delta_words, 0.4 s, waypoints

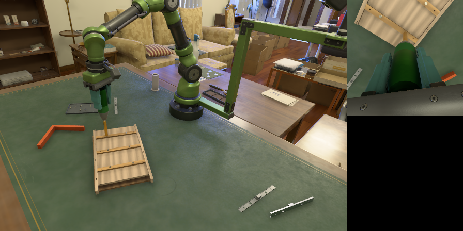R -233 389 684, 0 100 -1, -45 -1 -89, 38. Camera 1331, 3 53 85, 100 -5 0

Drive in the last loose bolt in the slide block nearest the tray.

R down 6 away 1 tipaway 0 close 38
